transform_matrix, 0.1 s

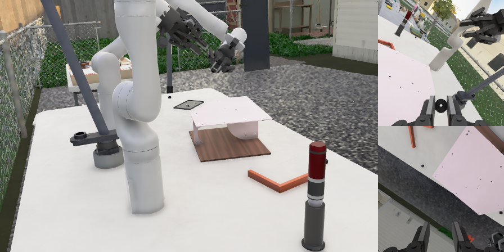R 315 -73 370, 71 -14 -69, -29 84 -46, 32. L 456 131 256, -63 -75 -22, -67 38 64, 16. Camera -79 -1207 510, 28 91 -32, 95 -31 -6
right matrix: -0.640 -0.290 0.711 0.315 -0.530 0.837 -0.136 -0.073 -0.556 -0.464 -0.690 0.370; gripper: 0.032
left matrix: 0.393 -0.674 -0.625 0.456 -0.547 0.375 -0.748 0.131 0.739 0.636 -0.221 0.256; gripper: 0.016

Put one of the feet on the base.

right matrix: -0.541 -0.313 0.781 0.303 -0.564 0.824 -0.061 -0.061 -0.624 -0.473 -0.622 0.370
left matrix: 0.513 -0.575 -0.637 0.428 -0.520 0.383 -0.764 0.101 0.683 0.723 -0.102 0.286; gripper: 0.000
